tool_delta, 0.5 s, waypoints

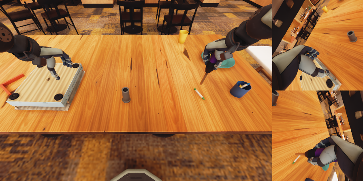R 286 290 379, 21 98 1, -34 6 94, 25, tips 12 12 105, 17 51 105, 3 48 106, -11 43 102. L -272 294 344, 0 100 1, -26 1 -97, 58, tips 13 -4 105, 18 -74 105, 4 -75 105, -10 -75 102. Base. Head 0 50. Camera 556, 0 77 64, 100 0 0

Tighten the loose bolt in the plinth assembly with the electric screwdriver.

R502501498500500500486t501518497i500486495m501492496r500500500 L499500500500501500500i500500500m500500500r500500500 B512594500
